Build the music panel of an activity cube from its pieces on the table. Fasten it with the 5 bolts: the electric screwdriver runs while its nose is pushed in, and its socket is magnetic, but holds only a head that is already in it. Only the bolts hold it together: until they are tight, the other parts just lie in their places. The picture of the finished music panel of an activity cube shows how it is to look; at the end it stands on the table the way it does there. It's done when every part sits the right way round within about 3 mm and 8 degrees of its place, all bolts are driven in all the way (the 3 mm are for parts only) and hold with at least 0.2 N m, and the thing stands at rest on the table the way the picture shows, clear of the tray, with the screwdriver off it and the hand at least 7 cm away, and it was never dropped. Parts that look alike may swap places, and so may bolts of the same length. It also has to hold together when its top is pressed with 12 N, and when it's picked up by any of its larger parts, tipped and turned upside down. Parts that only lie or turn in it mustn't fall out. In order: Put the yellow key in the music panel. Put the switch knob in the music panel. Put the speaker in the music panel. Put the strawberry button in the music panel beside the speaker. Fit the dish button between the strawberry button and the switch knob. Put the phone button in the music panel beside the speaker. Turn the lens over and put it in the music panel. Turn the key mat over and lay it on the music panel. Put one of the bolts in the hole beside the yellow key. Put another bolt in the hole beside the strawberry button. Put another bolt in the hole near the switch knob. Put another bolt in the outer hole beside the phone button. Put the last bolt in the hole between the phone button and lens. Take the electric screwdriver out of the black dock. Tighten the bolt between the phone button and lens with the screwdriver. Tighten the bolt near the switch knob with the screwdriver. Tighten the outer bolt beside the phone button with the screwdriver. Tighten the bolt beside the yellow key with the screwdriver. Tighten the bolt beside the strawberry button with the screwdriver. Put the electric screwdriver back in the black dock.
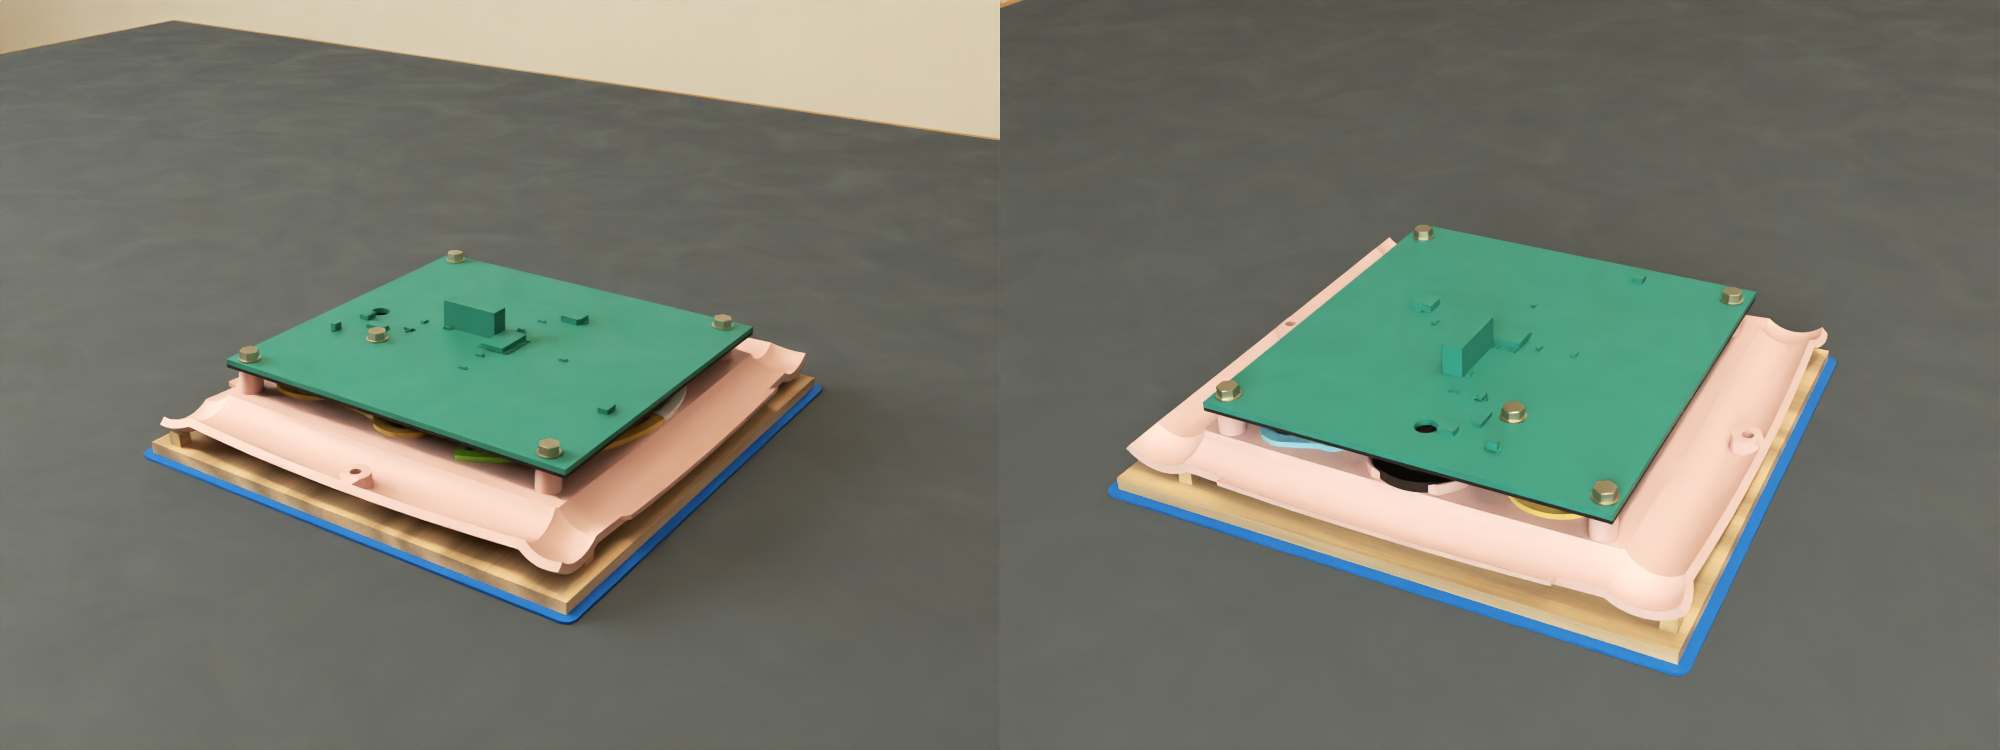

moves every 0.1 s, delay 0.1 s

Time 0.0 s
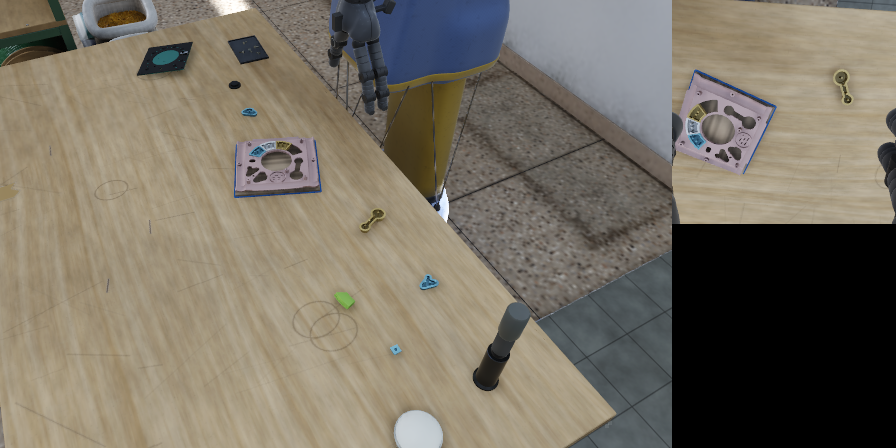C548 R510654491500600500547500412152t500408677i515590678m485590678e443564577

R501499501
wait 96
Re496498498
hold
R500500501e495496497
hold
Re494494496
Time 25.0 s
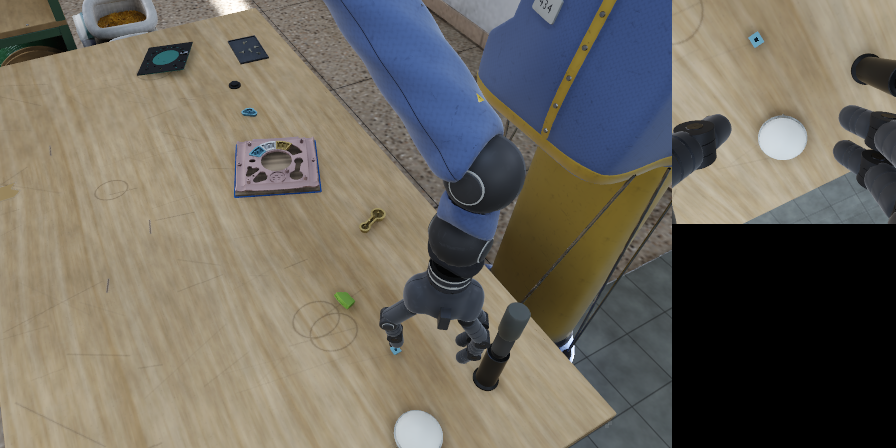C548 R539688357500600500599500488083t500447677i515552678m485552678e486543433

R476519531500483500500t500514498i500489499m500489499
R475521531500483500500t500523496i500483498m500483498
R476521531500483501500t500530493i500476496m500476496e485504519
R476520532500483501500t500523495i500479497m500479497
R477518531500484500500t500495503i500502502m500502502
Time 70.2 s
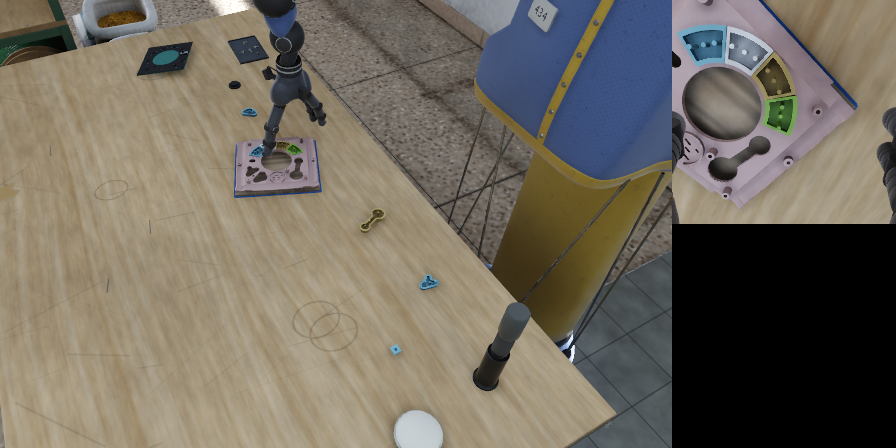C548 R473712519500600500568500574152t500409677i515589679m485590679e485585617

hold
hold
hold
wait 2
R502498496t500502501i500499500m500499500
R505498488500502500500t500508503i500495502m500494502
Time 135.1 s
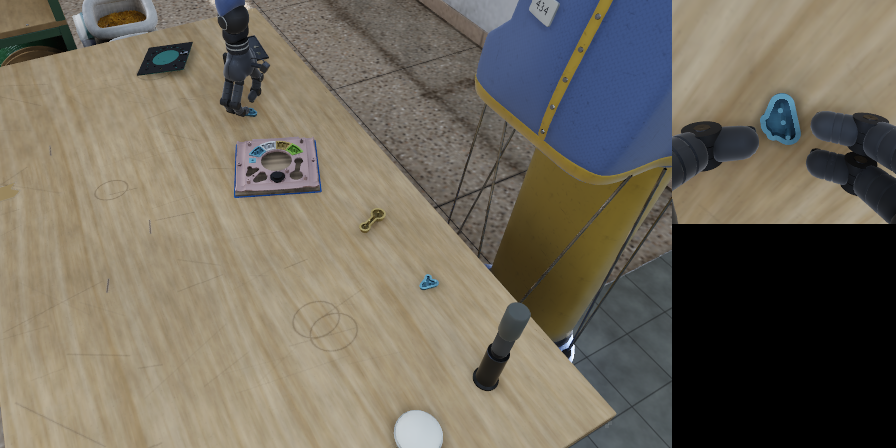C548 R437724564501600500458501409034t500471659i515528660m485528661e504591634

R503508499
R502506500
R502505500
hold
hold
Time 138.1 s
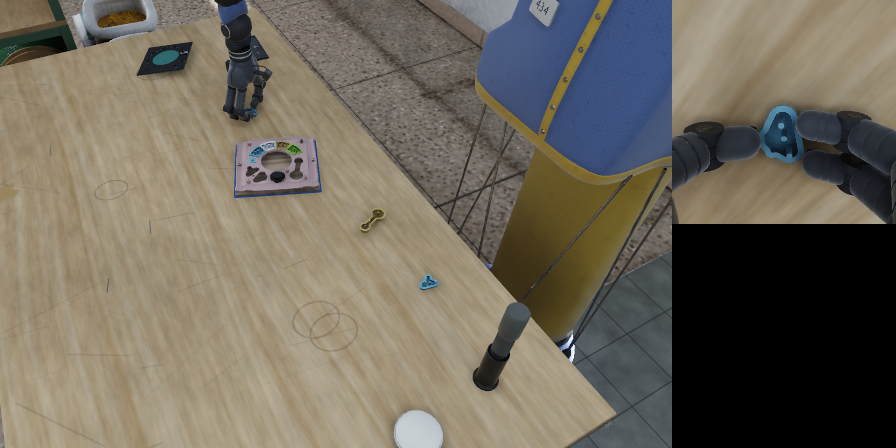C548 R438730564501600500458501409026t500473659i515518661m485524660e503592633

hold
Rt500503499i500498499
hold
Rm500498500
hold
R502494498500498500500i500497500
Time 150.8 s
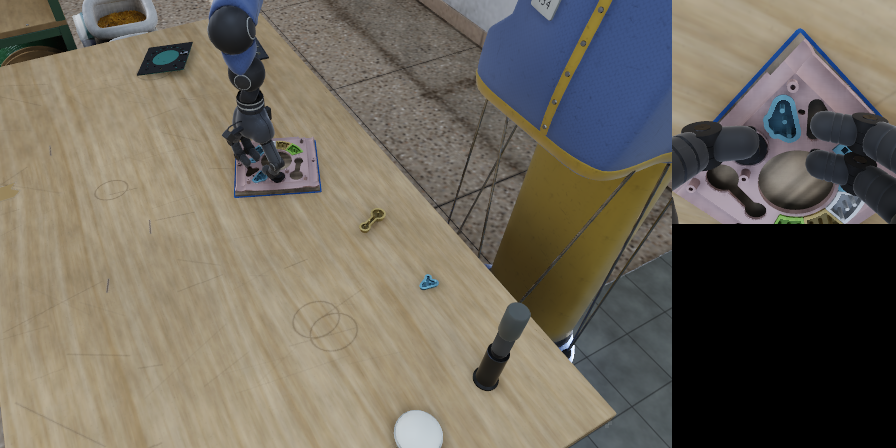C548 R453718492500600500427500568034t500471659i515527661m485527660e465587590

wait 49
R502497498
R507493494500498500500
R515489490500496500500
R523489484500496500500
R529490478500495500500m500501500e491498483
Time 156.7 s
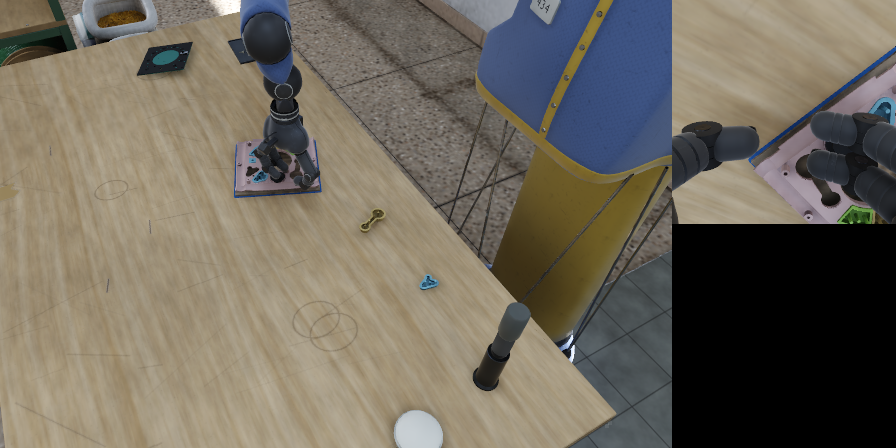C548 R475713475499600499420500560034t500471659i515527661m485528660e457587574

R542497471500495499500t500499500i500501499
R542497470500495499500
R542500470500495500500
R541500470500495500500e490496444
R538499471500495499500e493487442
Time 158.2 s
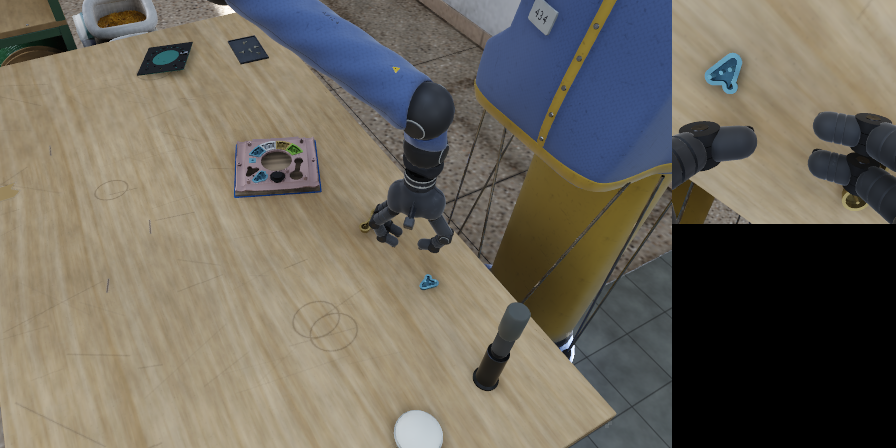C548 R541713427500600500406500534037t500469659i515529660m485529660e454592478

R525504482500496500500
R517505489499497499500
R508502496499498499500
hold
hold
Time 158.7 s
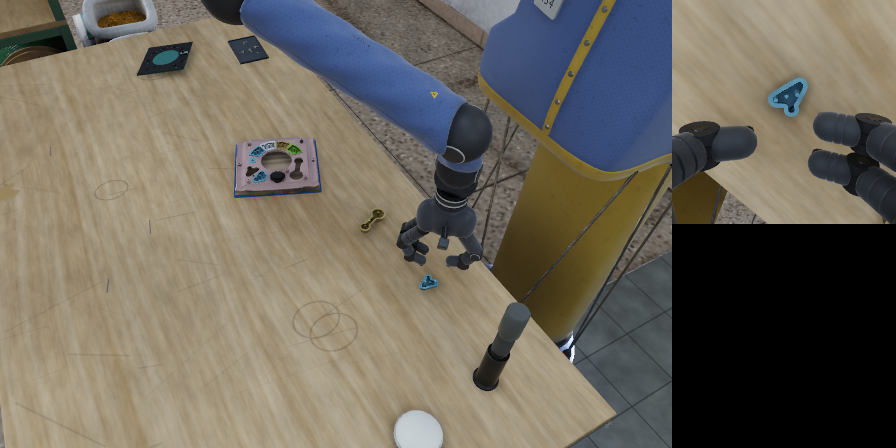C548 R553715419500600500404500528037t500469659i515529660m485529660e461591460

hold
hold
hold
hold
hold
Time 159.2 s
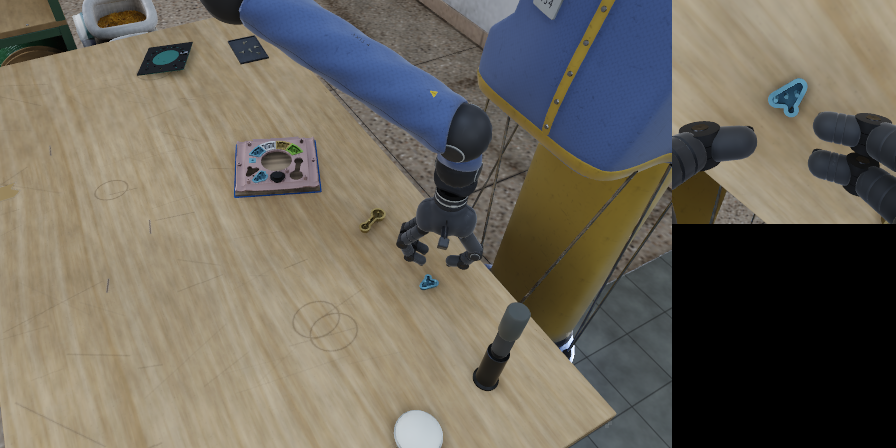C548 R552714419500600500404501528037t500469659i515529660m485529660e461591460

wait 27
R502500499
R501506498
R500513496500501500500
R498518494500502501500
R498521494
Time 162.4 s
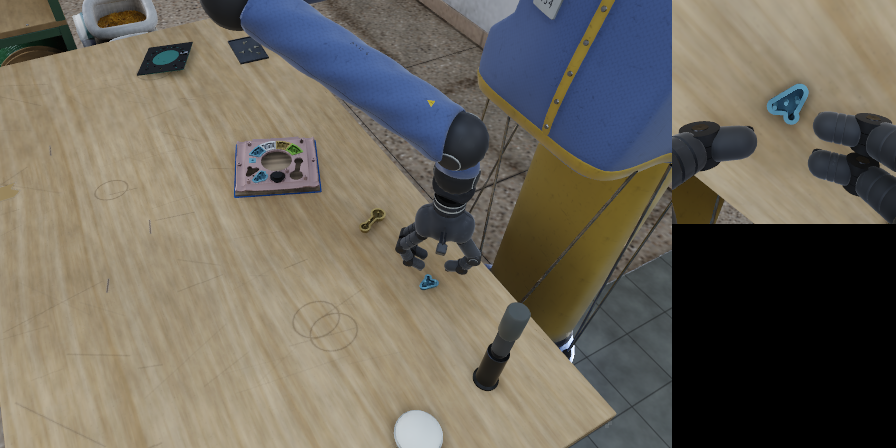C548 R552718418501600500404501529037t500469659i515529660m485529660e461593460

R499519495500501500500e500514502
R500515496
R501510497
R501507499
R501506500
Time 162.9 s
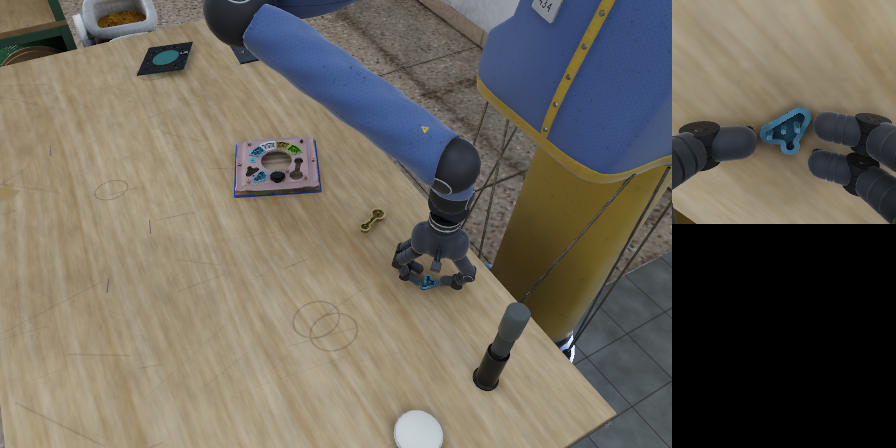C548 R551728416500600500405500530037t500469659i515529660m485529660e462600459

R501505500
hold
hold
R501499500
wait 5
R501500501
hold
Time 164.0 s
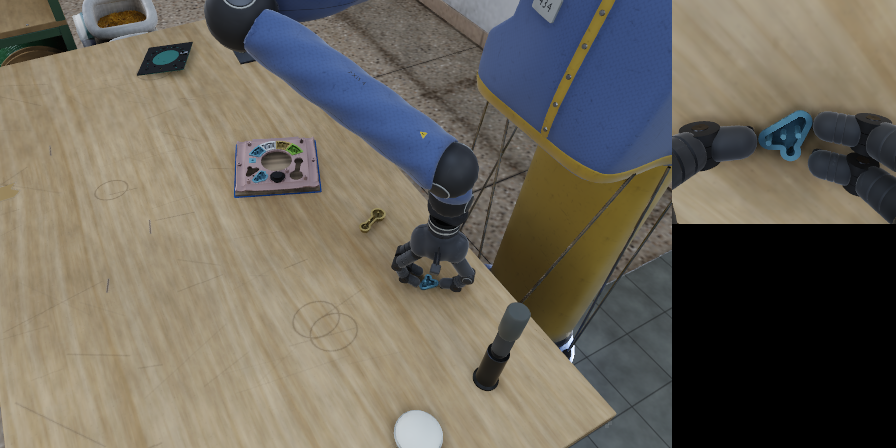C548 R551730416500600500405500530037t500469659i515529660m485529660e463602460

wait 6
Rt500504500i500497500m500497500
Rt500506500i500495500m500495500
Rm500495500
Ri500495500m500495500
Rt500497500i500501500m500495500
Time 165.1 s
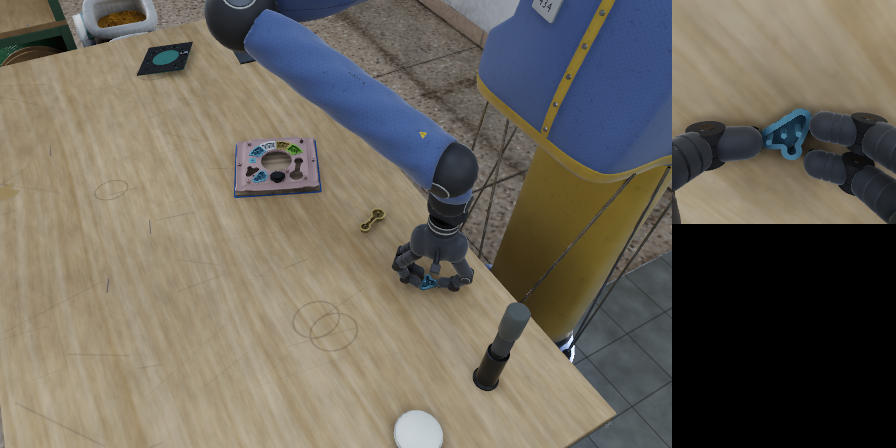C548 R551730416500600500405500530029t500474659i515527660m485525660e462603460

Rt500497500i500501500m500495500
Rm500495500
Rm500495500
Rt500502500i500499500m500500499
Rt500505498i500498499m500500499
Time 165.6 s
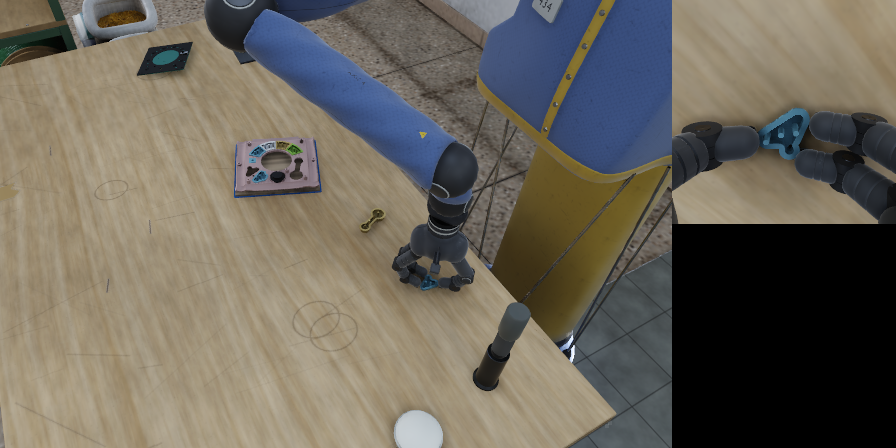C548 R551730416500600500405500530029t500471659i515527660m485519660e462603460

hold
Rt500503499i500498499m500499500
Rm500498500
Ri500498500
hold
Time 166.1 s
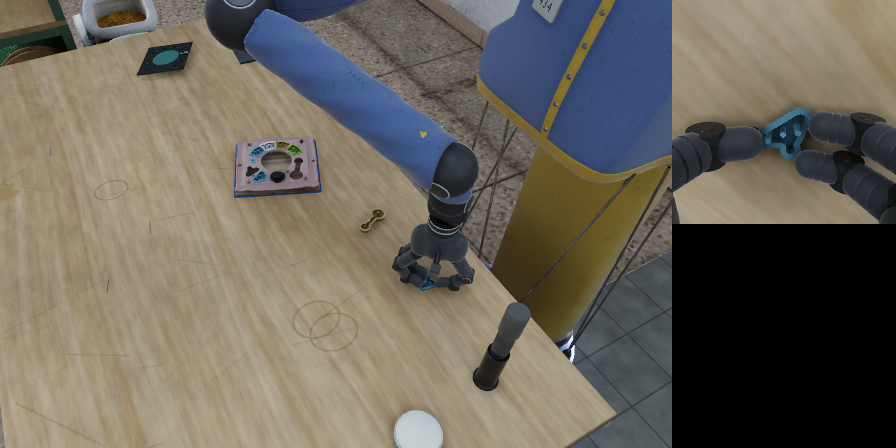C548 R551730416500600500405500530026t500474658i515525659m485519660e462603460

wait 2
R500497500500502500500
R499490500500505500500
R496483502500510500500t500503499m500498499
R493479506500519500500
R490480508500526500500i500498499
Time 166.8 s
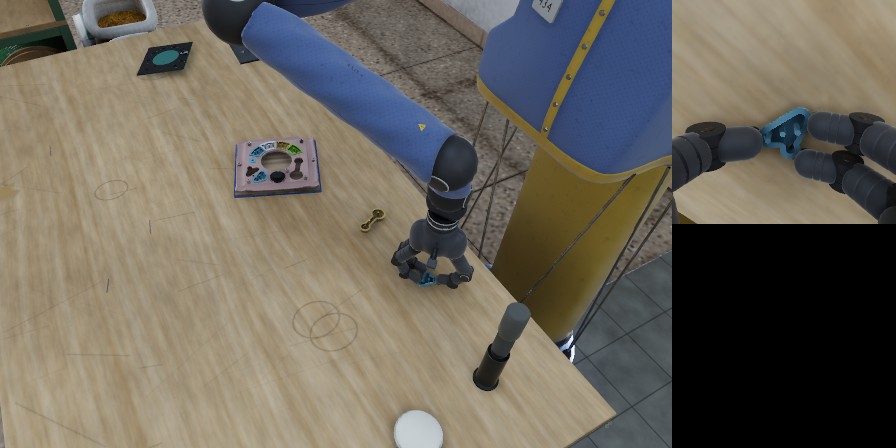C548 R550726417500600500408500538025t500474658i515525660m485519660e461600462

R489482509501531500500m500497499
R489485509501533500500e493478513
R489489509500533501500i500498500e495468508
R488491509500532500500
R485492512501533500500e490491526
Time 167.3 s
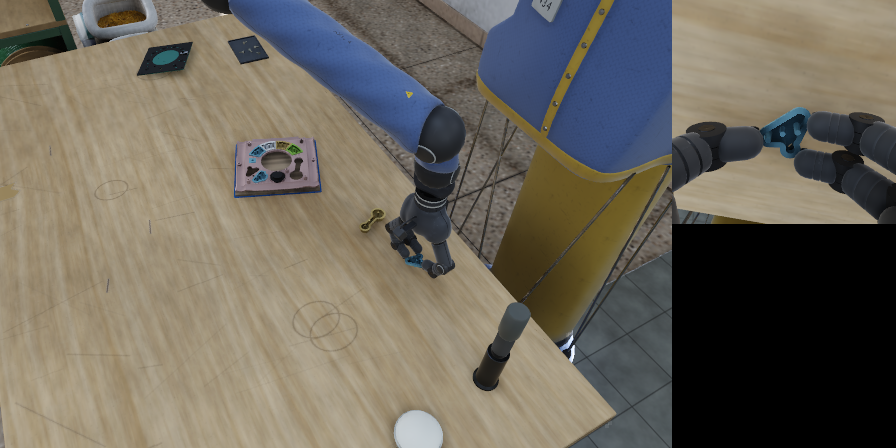C548 R544718421500600500439500579025t500474659i515525660m485519660e457589469

R482493515501534500500m500498499
R478492516500534500500
R477495518500533500500i500498499
R477495520500532501500e489495541
R476497521501533501500
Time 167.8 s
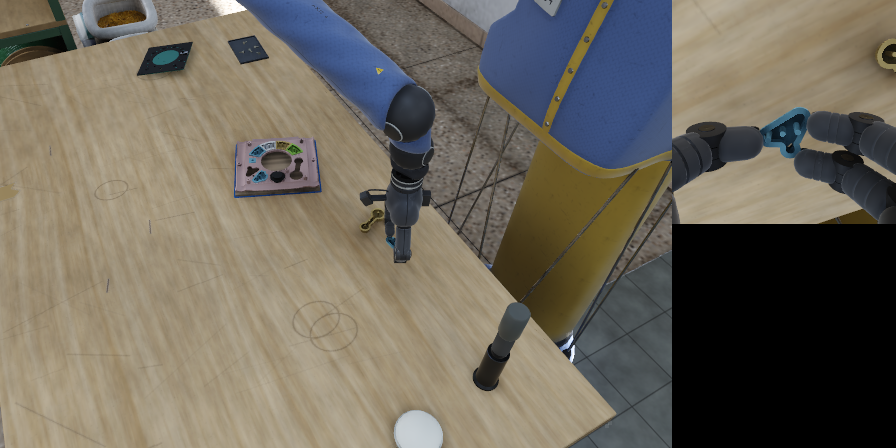C548 R532714430500600500506500600025t500474659i515525660m485519660e451586487

R475499521501533500500
R475501520500533500500e493500547
R477500518500533501500
R479499517501533500500
R481498516500533500500
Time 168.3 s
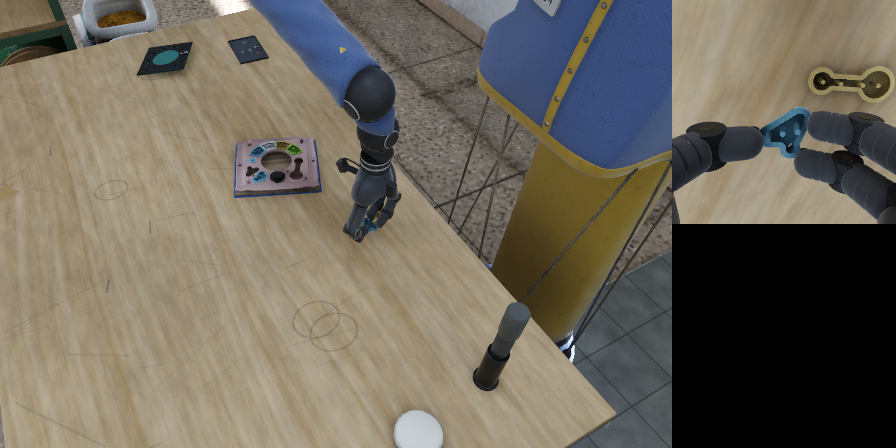C548 R519714441500600500560500580025t500474659i515525660m485519660e448585510

R481498517500533501500e499498538
R481498519501533501500
R480498519500533500500
R480498518500533500500e502499541
R479497517500533501500
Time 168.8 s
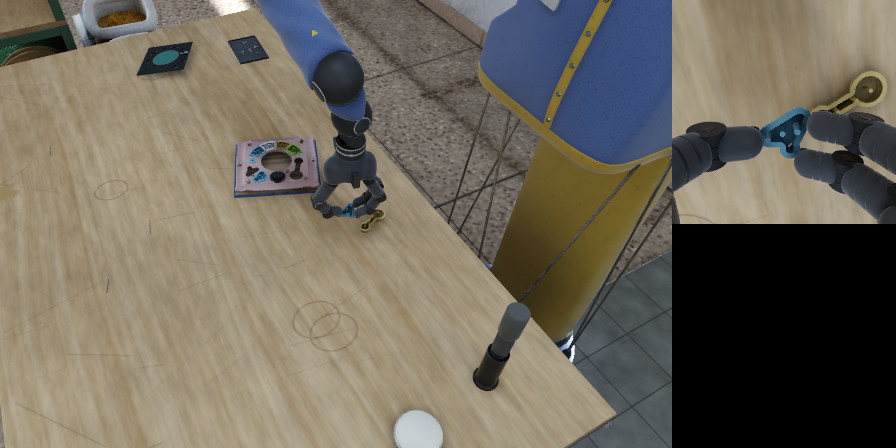C548 R506713453501600500598499521025t500474659i515525660m485519660e448584531

R479499516500533500500
R479500516500533500500e505500536
R479499517501533500500
R479497517501533500500
R478496516500533501500
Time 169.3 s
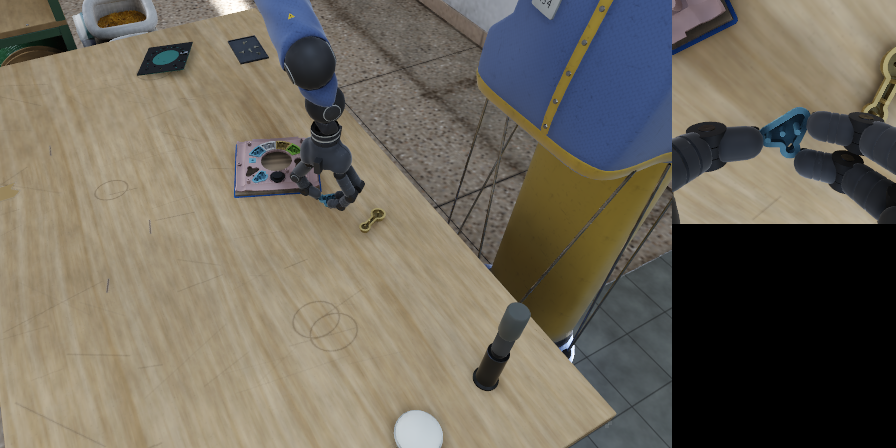C548 R494713462501600500591499458025t500474659i515525660m485519660e450584549

R479499517500533501500e508499532
R479499517500533500500
R478499518500533500500
R478500519500533500500m500497498
R478499518500534501500e510500528
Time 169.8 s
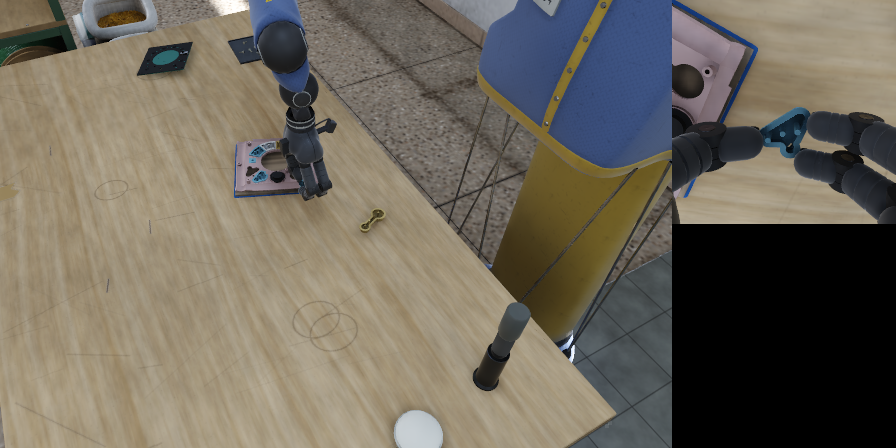C548 R481713472501600500547499412025t500474659i515525660m485519660e455583567

R480499518501534501500
R480498517500533500500t500503499m500498499
R479498517500533500500e511500525
R478501519500533500500
R475502520500533501500
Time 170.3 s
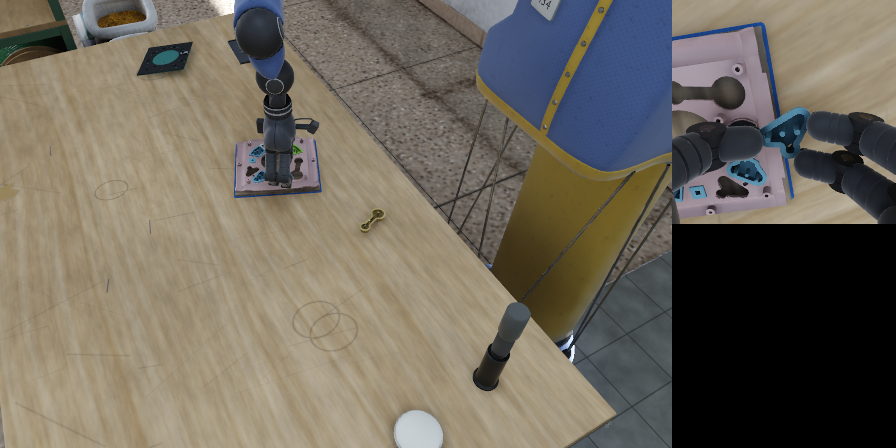C548 R469713482501600500483500401025t500474659i515525660m485518660e460584581

R476503520500533501500
R478501517500533501500e509502516
R480503515500532500500
R481505513500532500500
R486504510500526501500
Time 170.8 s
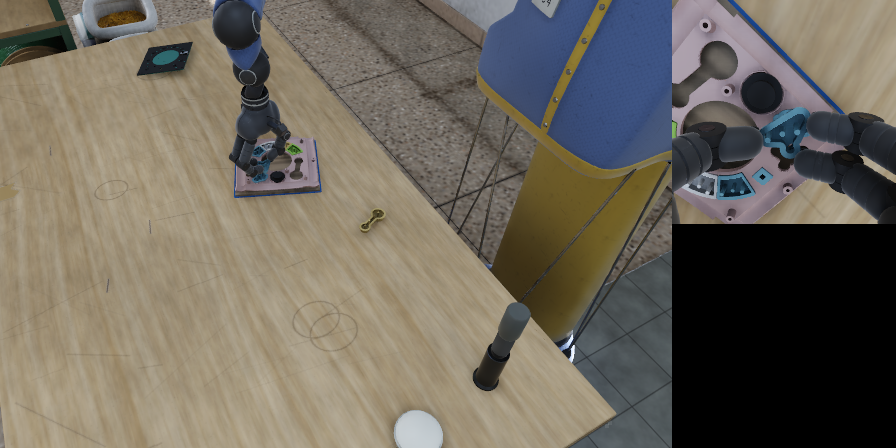C548 R455715492500600499427500432025t500474659i515525660m485518660e465585591

R494502504500513501500
R500499500
hold
hold
hold
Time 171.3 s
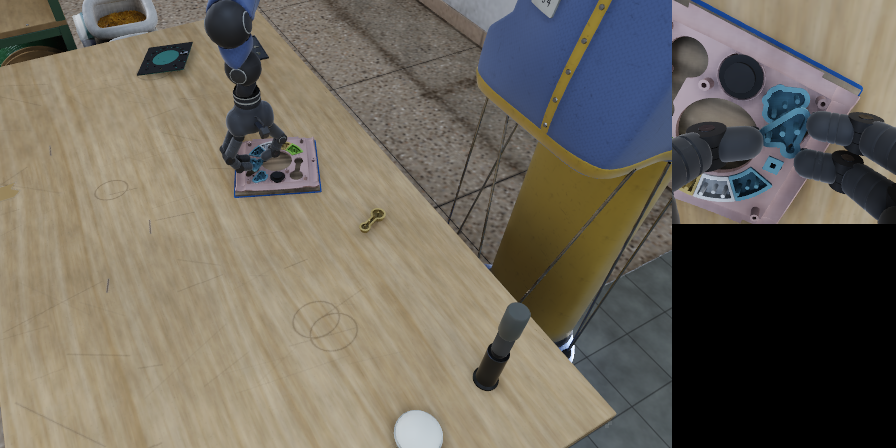C548 R451717495500600499413500451025t500474659i515525660m485518660e467587593

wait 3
R499500501501505500500
R494504504501515500500
R492507506500520500500
R494507506500517500500
R497504504500510500500
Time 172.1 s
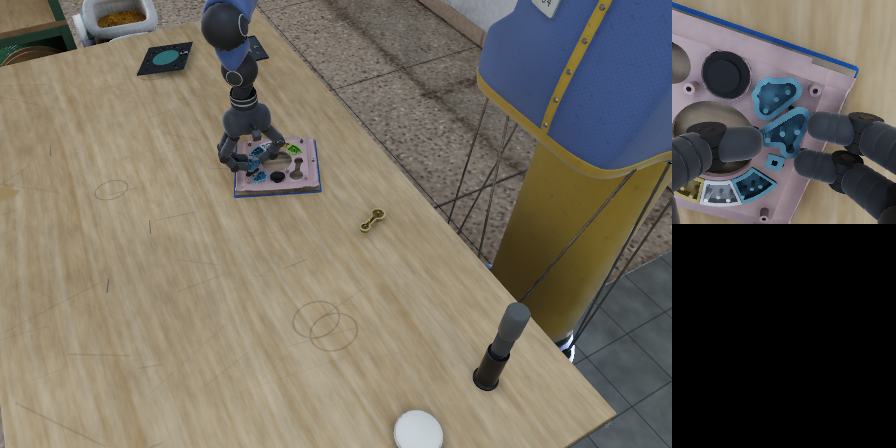C548 R449719497500600500405500468025t500474659i515525660m485518660e467588593

R499501502500505500500
hold
hold
hold
hold
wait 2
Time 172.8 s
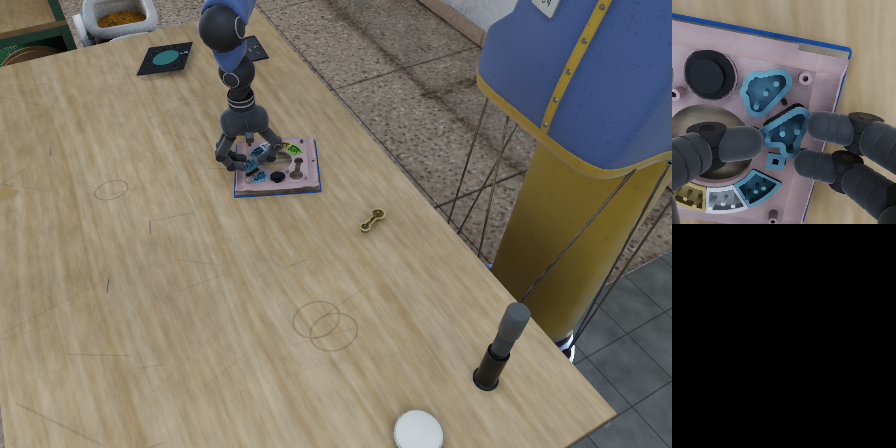C548 R448720498500600500402500478025t500474659i515525660m485518660e468589594

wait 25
R501500500
R501505502499501500500
R501507502499502499500
R501505502
R500502500
hold
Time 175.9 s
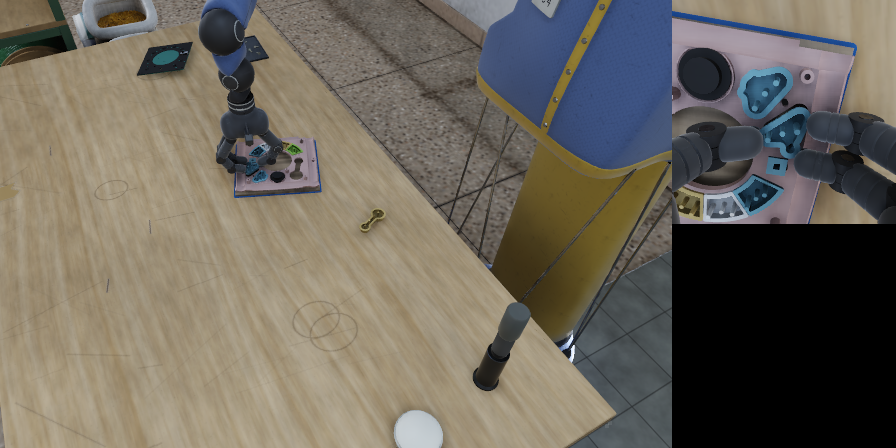C548 R448723499501600499402501479025t500474659i515525660m485518660e468591595

R501499499
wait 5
R502499500
R502500500
R501501499e499499498
R501501499
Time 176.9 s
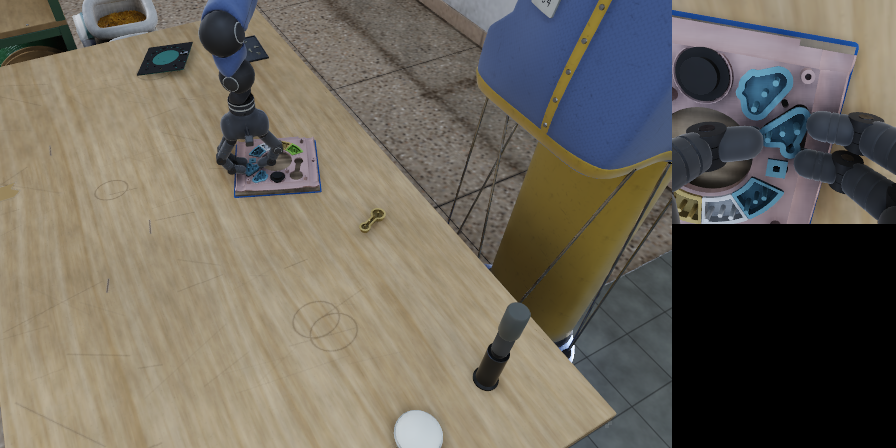C548 R448724499501600499402501480025t500474659i515525660m485518660e468591595

R501502500
R501502501
hold
R501498500
hold
